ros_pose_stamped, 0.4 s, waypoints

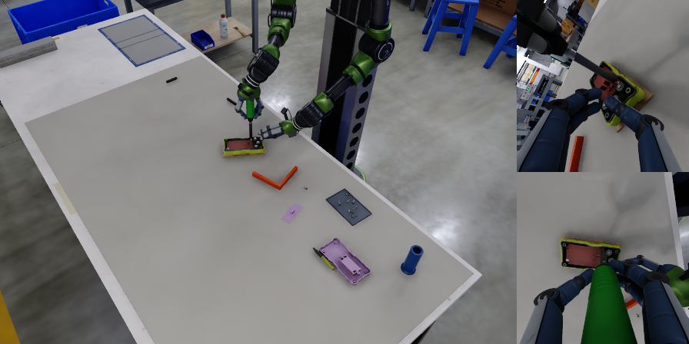R 456 19 921, -2 0 -100, -95 32 2, 19, tips 0 -18 145, 12 17 145, -12 19 146. L 427 71 828, 77 -51 -37, -55 -24 -80, 4, tips 0 11 145, 12 -10 147, -12 -10 147. Base. Camera 1236 1101 1995, -42 -55 -73, -80 61 0
right_pose: {position: {x: 0.4564, y: 0.0190, z: 0.9209}, orientation: {x: 0.581, y: -0.814, z: -0.007, w: 0.006}}
right_gripper: {position: 0.0193}
right_thumb: {thumb_x: 0.0000, thumb_y: -0.0185, thumb_z: 0.1446}
right_index: {index_x: 0.0115, index_y: 0.0170, index_z: 0.1454}
right_middle: {middle_x: -0.0115, middle_y: 0.0188, middle_z: 0.1462}
left_pose: {position: {x: 0.4271, y: 0.0711, z: 0.8280}, orientation: {x: -0.568, y: 0.603, z: -0.545, w: 0.126}}
left_gripper: {position: 0.0037}
left_thumb: {thumb_x: 0.0000, thumb_y: 0.0110, thumb_z: 0.1450}
left_index: {index_x: 0.0115, index_y: -0.0099, index_z: 0.1467}
left_middle: {middle_x: -0.0115, middle_y: -0.0097, middle_z: 0.1465}
base: {forward: 0.0000, left: 0.0000, turn_left: 0.000}

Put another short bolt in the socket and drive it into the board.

right_pose: {position: {x: 0.4568, y: 0.0187, z: 0.9180}, orientation: {x: 0.581, y: -0.814, z: -0.007, w: 0.005}}
right_gripper: {position: 0.0045}
right_thumb: {thumb_x: 0.0000, thumb_y: 0.0095, thumb_z: 0.1309}
right_index: {index_x: 0.0115, index_y: -0.0029, index_z: 0.1365}
right_middle: {middle_x: -0.0115, middle_y: -0.0066, middle_z: 0.1348}
left_gripper: {position: 0.0041}
left_thumb: {thumb_x: 0.0000, thumb_y: 0.0111, thumb_z: 0.1450}
left_index: {index_x: 0.0115, index_y: -0.0098, index_z: 0.1462}
left_middle: {middle_x: -0.0115, middle_y: -0.0098, middle_z: 0.1463}
base: {forward: 0.0000, left: 0.0001, turn_left: 0.000}
